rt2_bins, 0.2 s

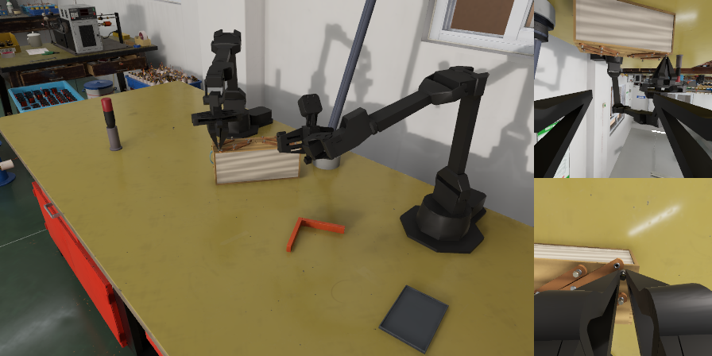R 377 -138 144, 1 2 -100, 91 -41 0, 6. L 315 114 238, -29 -91 -28, 95 -31 2, 66. Camera 1002 781 664, -58 -64 -50, -74 67 1

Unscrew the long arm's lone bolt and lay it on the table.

0 128 128 128 128 128 129 255 128 128 128 128 128 128 0
